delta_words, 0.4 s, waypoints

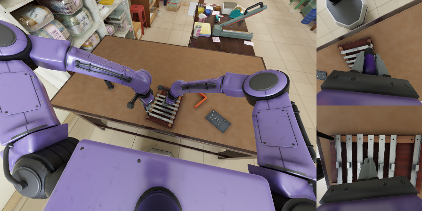R 43 659 376, -34 94 7, 19 0 98, 1. L -67 536 294, 1 100 1, -68 -1 73, 31. Base. Camera 708, 0 88 48, 100 0 0

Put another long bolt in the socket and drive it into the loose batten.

R down 7 tipaway 0 open 4 L up 10 away 1 tipaway 0 close 10 B500500500
